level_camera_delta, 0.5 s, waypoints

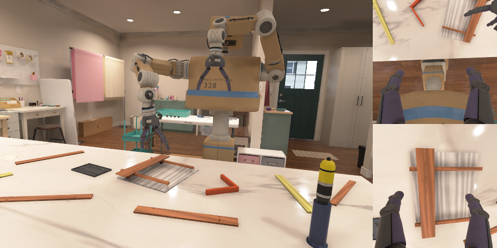R -135 266 992, 17 98 5, 84 -12 -53, 126, tips 0 -74 146, 0 74 147. L 131 -9 1086, 0 100 0, -97 0 23, 126, tips 0 75 146, 0 -74 147. Base. Camera 378, 1 16 99, 100 -4 0

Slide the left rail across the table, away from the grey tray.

R466483474494495520500t500500500i500500500 L501500500
